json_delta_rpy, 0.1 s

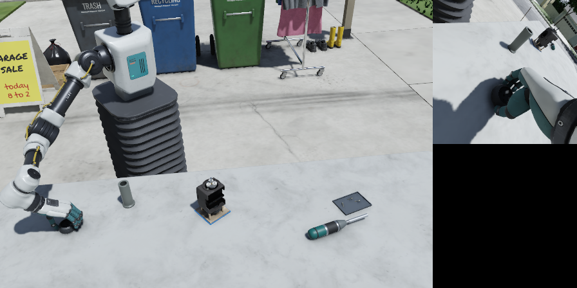R 410 -512 780, 0 0 -100, 25 97 0, 57, tips 15 11 125, 21 83 126, 4 84 126, -12 77 121, -28 80 109. Base. Camera 1499 -569 1750, -68 45 -58, 59 81 -6

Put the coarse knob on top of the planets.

{"arm": {"position": {"x": 0.0, "y": -0.2, "z": 4.4}, "grip": 0.44}}
